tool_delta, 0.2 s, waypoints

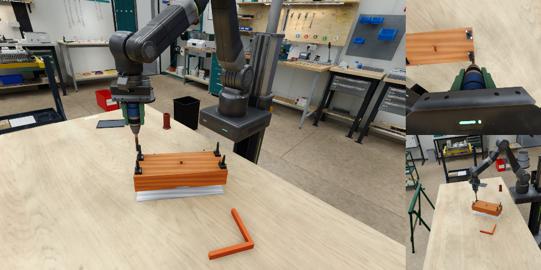R -203 292 609, 0 100 -1, -98 0 -18, 37. Base. Camera 552, 3 48 88, 100 -7 0

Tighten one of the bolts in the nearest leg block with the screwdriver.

R499500503500500500490 B500500500
